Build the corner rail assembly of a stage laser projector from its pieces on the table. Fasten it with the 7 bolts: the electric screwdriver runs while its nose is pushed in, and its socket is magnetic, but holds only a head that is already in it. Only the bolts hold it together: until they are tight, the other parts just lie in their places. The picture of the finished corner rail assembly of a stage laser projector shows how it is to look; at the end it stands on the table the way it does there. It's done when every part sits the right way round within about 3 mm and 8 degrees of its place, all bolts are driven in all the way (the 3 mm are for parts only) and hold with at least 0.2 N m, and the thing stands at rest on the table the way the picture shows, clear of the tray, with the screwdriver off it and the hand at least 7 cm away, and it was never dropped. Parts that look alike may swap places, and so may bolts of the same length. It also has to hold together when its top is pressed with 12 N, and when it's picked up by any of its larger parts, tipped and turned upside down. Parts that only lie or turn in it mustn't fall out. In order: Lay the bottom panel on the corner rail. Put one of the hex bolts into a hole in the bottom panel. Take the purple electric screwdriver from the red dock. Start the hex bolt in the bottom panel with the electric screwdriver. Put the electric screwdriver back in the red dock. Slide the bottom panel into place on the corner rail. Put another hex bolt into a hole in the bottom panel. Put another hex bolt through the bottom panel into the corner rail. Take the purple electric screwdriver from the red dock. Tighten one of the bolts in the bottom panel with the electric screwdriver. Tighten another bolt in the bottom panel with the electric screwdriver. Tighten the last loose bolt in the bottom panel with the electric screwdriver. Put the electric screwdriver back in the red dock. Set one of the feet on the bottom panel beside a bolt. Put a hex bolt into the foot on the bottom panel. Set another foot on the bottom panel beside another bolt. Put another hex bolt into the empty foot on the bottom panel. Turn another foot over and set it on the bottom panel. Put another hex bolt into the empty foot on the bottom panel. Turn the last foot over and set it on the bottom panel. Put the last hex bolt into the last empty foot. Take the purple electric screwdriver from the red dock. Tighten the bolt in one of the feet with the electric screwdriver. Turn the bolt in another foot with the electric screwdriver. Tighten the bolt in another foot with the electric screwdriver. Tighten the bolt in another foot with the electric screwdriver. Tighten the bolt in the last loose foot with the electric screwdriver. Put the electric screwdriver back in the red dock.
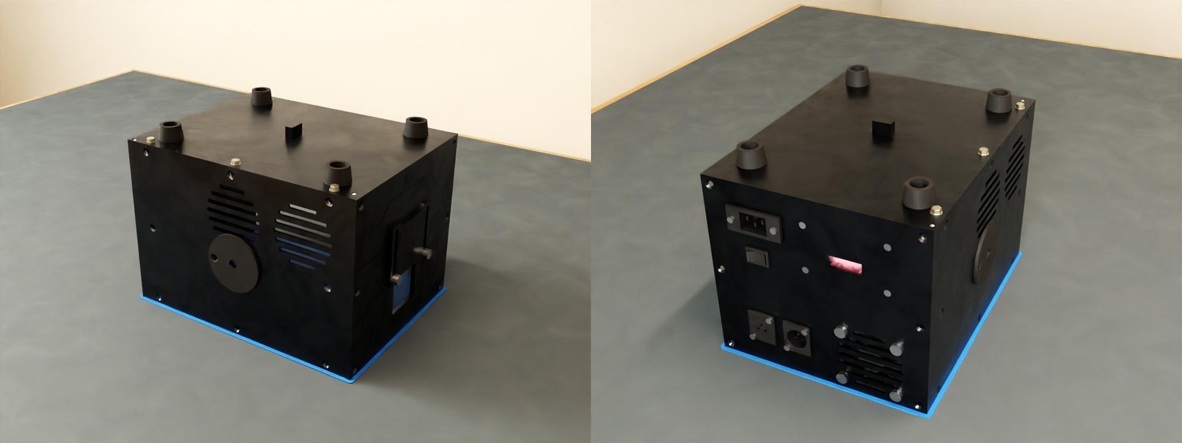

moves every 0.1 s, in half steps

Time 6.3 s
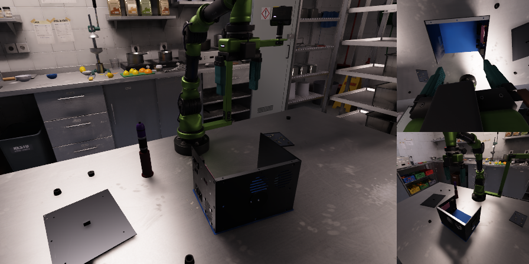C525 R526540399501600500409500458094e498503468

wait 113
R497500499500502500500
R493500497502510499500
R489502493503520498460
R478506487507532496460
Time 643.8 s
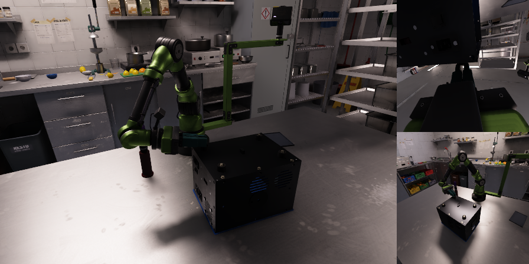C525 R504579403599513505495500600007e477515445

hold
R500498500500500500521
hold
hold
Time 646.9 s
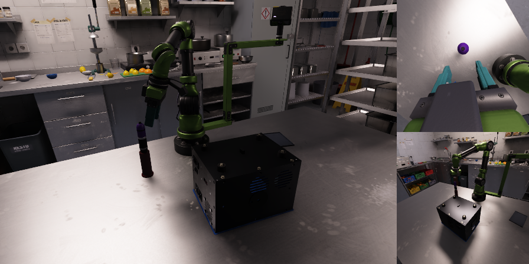C525 R456574434468595503508499600060e488502506

R484508512500500519500
R490504506
R495504503500500504500
hold
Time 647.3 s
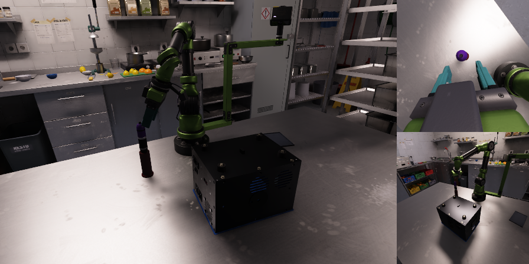C525 R454576436459591503508501600060e489502508

hold
hold
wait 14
R498502501
R494512501
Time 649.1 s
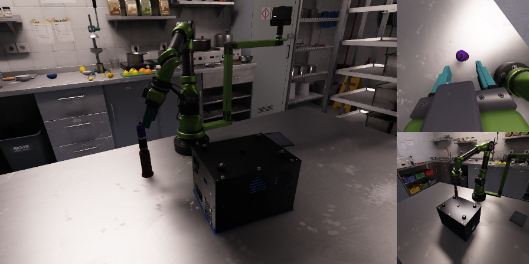C525 R453576436459591503509501600060e489502508

R489522502
R485534502
R480544503
R477552505
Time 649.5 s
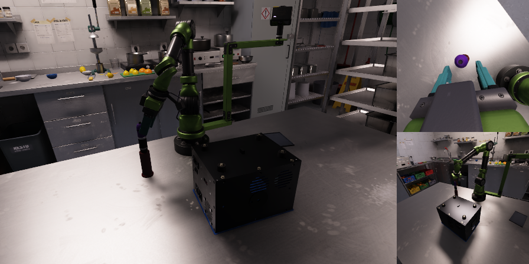C525 R450583436459591503509500600060e489501505

R476552503
R478546502
R482538501
R487528501
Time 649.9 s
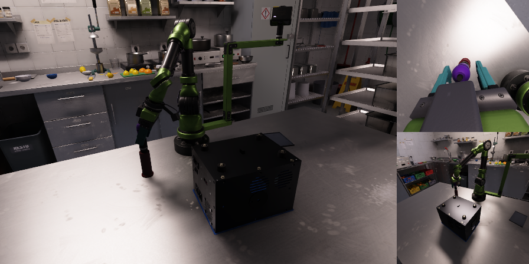C525 R446593437459591503509500600060e488500499

R491518501
R496510500
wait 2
R500500500500500500460
R500500500500500500460
R500500500500500500460
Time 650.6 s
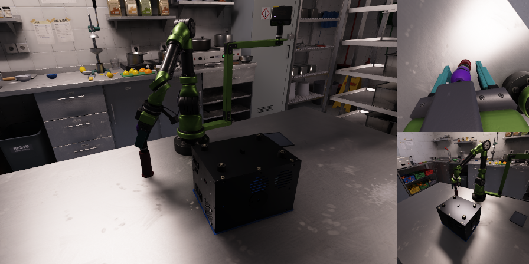C525 R444596437459591503509500600060e488500496

hold
hold
R500500500500500500460
R500500500500500500464
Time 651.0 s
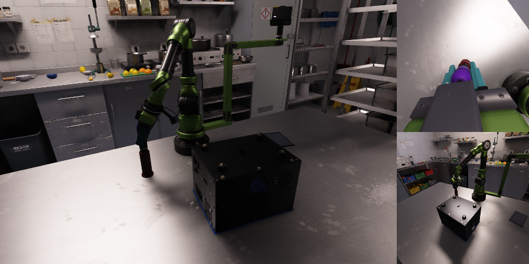C525 R444595437459591503509500600034e488500496

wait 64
R500498500
R500494500
R500486500
R500474500
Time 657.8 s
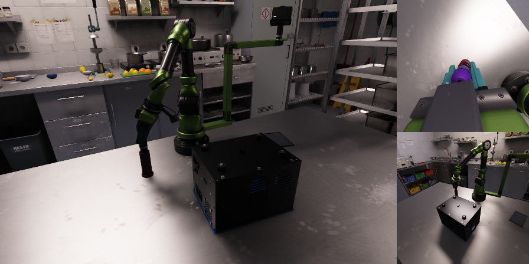C525 R444594437459591503509500600034e488500497

R502464499
R502450499
R500440500
R500428500
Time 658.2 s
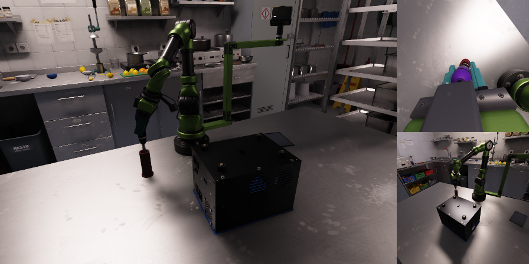C525 R445583437459591503509500600034e489501503

R501422497
R506418491500498500500
R512418486500494500500
R526422477500486500500
